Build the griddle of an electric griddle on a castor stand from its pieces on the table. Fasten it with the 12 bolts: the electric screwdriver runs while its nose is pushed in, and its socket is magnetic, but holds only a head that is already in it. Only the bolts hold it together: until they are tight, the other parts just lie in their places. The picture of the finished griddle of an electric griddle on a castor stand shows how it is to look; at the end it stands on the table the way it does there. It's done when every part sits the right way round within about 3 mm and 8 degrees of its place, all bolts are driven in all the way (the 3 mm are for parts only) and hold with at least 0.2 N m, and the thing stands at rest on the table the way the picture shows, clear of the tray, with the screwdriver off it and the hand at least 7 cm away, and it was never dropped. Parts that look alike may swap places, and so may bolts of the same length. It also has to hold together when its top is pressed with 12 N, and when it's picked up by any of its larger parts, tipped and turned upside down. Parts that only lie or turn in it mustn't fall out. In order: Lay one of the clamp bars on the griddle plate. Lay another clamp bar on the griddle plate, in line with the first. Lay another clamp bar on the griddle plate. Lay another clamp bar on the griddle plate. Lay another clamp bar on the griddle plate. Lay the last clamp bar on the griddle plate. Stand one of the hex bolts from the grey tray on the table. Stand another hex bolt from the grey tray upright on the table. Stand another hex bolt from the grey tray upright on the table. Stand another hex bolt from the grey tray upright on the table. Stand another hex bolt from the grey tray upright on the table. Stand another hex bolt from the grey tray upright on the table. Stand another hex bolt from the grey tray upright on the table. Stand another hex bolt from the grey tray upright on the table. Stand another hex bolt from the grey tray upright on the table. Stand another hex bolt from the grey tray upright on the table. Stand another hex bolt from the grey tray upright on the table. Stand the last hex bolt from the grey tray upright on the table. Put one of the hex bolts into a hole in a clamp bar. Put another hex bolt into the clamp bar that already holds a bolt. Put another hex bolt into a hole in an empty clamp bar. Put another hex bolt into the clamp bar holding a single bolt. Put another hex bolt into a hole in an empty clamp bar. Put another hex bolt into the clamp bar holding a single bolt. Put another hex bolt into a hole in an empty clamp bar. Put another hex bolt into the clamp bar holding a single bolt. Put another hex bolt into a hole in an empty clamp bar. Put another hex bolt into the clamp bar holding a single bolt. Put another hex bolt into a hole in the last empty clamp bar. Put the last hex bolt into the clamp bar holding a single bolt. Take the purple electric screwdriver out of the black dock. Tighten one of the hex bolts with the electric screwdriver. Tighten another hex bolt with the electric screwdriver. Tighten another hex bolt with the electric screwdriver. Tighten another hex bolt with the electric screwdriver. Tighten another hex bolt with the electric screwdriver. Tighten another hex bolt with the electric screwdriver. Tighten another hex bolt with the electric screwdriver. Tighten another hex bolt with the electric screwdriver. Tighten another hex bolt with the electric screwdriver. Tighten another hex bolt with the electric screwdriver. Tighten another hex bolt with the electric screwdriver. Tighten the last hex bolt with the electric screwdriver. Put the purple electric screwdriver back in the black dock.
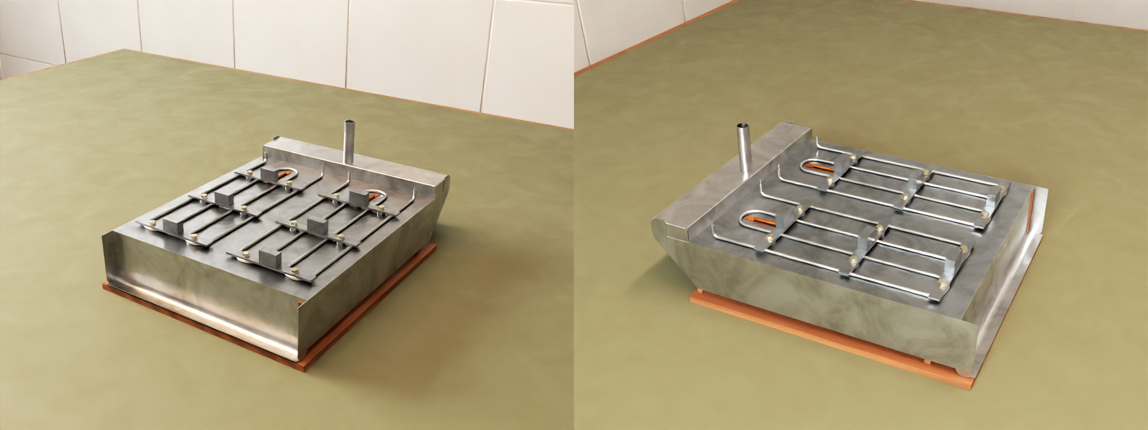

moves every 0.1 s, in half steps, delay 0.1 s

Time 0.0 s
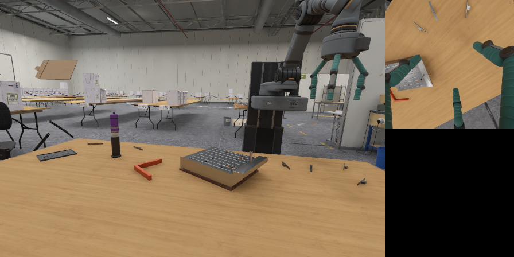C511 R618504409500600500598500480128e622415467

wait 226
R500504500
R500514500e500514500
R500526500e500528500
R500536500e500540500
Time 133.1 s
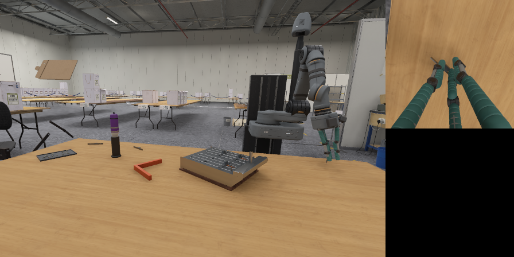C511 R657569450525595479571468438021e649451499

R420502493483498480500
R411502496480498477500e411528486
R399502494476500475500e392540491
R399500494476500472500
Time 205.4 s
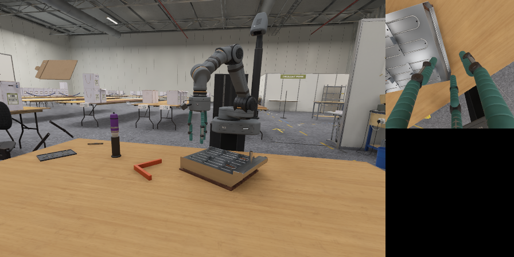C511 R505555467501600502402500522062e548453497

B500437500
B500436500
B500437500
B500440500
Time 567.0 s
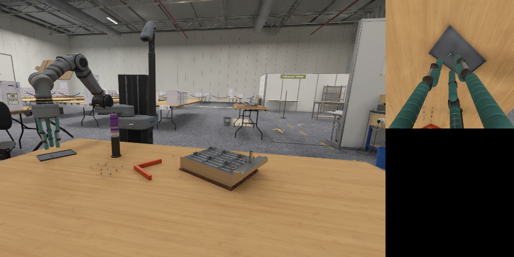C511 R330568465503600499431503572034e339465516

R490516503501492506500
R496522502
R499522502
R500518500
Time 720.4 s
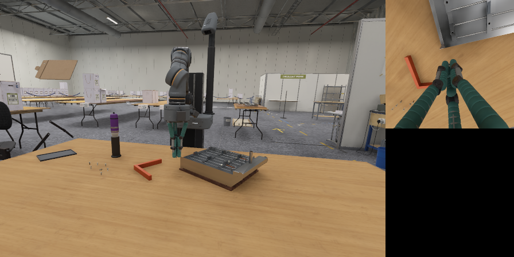C511 R491561427499600500598501480006e490462480

R591490486
R577492488
R557494490500498497500
R538500493
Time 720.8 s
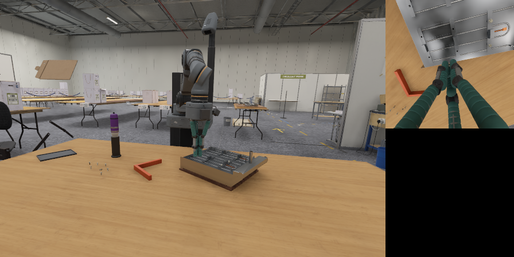C511 R510559424499600501598501480006e500465478

R518504496
R507508498
hold
hold
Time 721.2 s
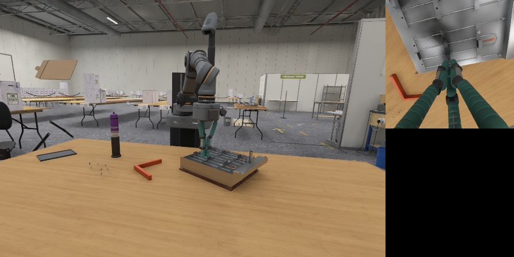C511 R513560423500600500598500480006e502466477

hold
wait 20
R500502500
R502504501500502500500
R502504504
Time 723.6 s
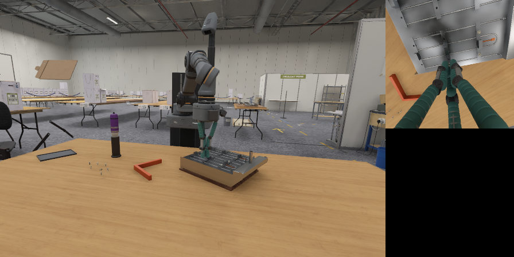C511 R513560423500600500598500480006e502466477

R504506505
R505508506502500501500
R504508505
R502504501
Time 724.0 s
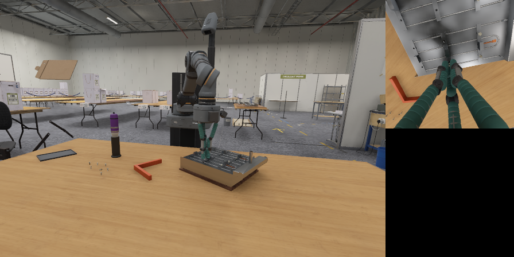C511 R514562425500600501598500479006e503466477

R500502500
R500502500
hold
hold
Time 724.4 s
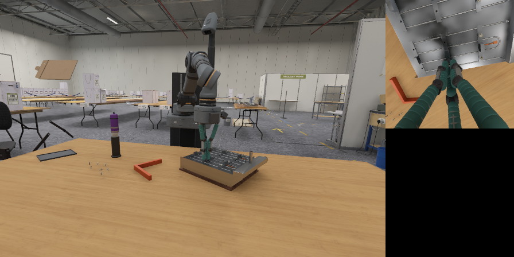C511 R514563425500600501598500480006e503466477

hold
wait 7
R500500500497500500500
hold
hold
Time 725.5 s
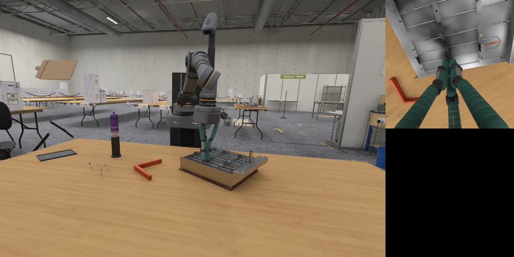C511 R514563425500600500598500479006e503466478

hold
hold
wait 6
R500502500
R500504500
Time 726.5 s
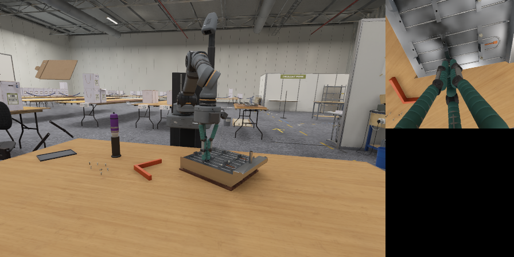C511 R514563425500600500598500480006e503466478

R500508500
R500512500
R500510500
R500500500
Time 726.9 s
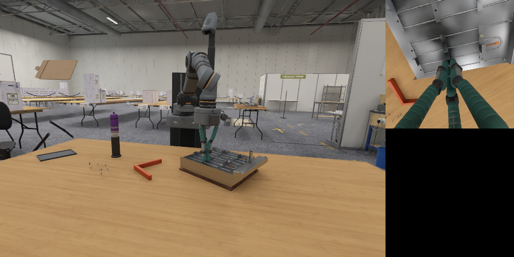C511 R514564425500600500598500480006e503466477

hold
hold
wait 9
R500502500
R500502500499500502500
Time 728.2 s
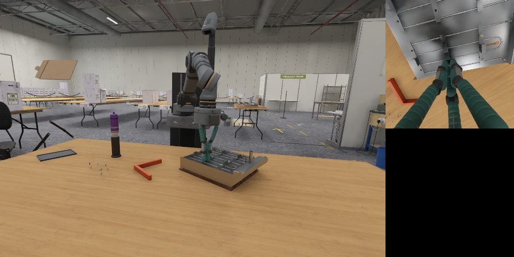C511 R514564425500600500598500479006e503466477

R498504499
R500504497
R501504498
hold
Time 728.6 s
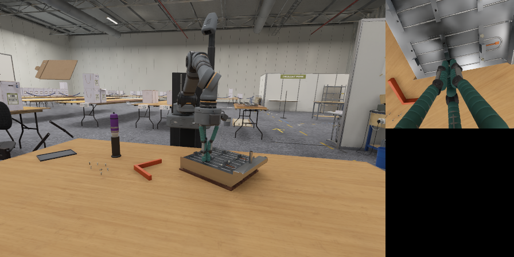C511 R514564425499600500598501479006e503466477

hold
R502504501
hold
R499504502
hold
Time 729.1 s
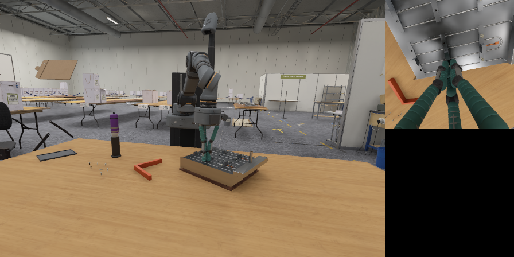C511 R514564425499600499598501480006e503466478

R497504500
hold
R498504499
hold
R500504500
R500502500
hold
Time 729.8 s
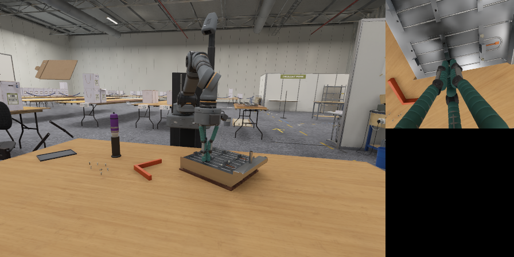C511 R514564425499600499598501480006e503466478

hold
R500500500500500500515
R500500500500500500506
hold
hold
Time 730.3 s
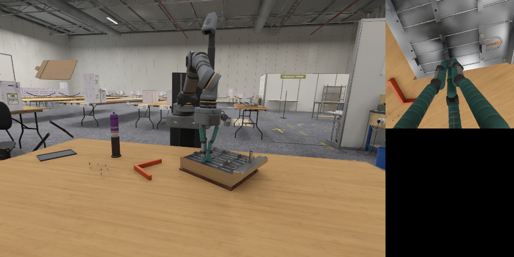C511 R514564425499600499598501480012e503466478

R500498500
R500494500
R500488500500500500522
R498480499
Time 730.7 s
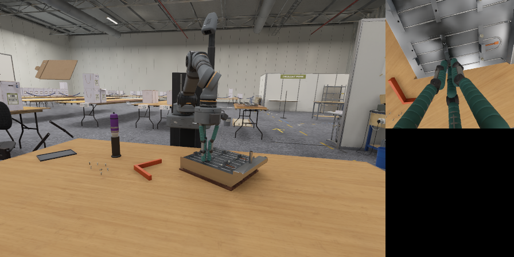C511 R514563425499600499598501480012e503465478

R498478499
R500482500
R500490500
R500496500
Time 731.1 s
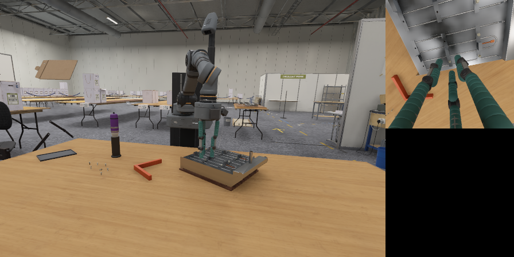C511 R514559425499600499598501480034e503464479

hold
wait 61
R500494500
R500486500
R494482501500502500500
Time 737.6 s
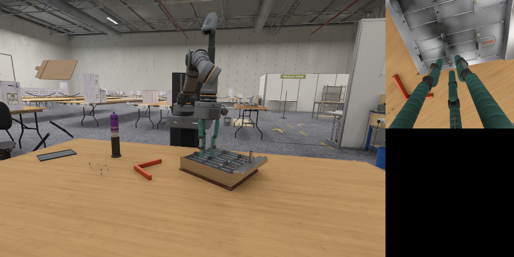C511 R514558425499600499598501480034e503464479

R484484501500506500500
R467490500500510500500
R450498503501514498500
R430500503501520498500
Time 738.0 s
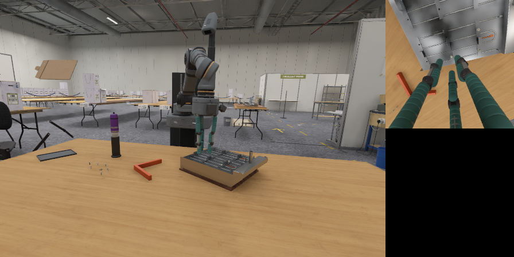C511 R509555425499600499597501474034e498462480

R413502502500526500500
R405500504500528500500
R401500506500530500500
R401500506500530500500
